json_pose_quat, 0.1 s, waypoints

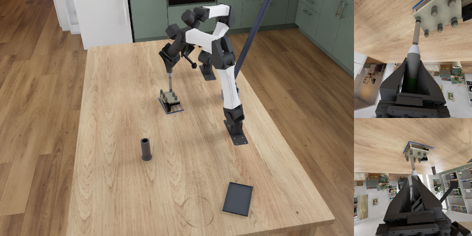R 226 -163 199, 52 52 -68, -71 71 -1, 22. L 323 -71 181, 48 -37 -79, 59 80 -1, 32. Camera 510 1535 1064, -11 -79 -60, -99 16 -4
{"right": {"position": [0.226, -0.163, 0.199], "rotation": [0.373, -0.352, 0.845, 0.151], "gripper": 0.022}, "left": {"position": [0.323, -0.071, 0.181], "rotation": [0.303, 0.295, 0.900, -0.104], "gripper": 0.032}}

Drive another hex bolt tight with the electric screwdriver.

{"right": {"position": [0.226, -0.163, 0.200], "rotation": [0.375, -0.354, 0.843, 0.152]}, "left": {"position": [0.323, -0.070, 0.181], "rotation": [0.303, 0.296, 0.900, -0.100], "gripper": 0.027}}
